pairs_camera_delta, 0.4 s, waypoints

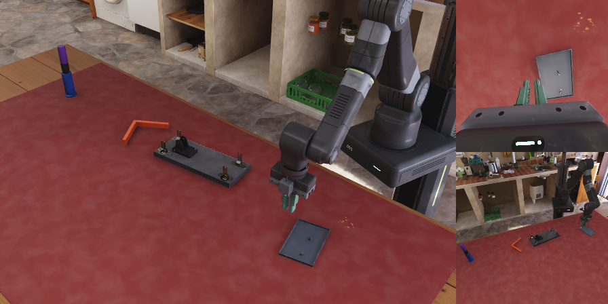R 165 145 1312, -2 78 63, 82 37 -44, 10. Base. Camera 971, 0 -81 -59

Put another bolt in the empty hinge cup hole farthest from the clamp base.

position x=+50 y=+37 z=-29 rotation rx=-2.3 ry=-12.9 rz=-11.1 | base forward=+0 left=+0 turn_left=+0.0
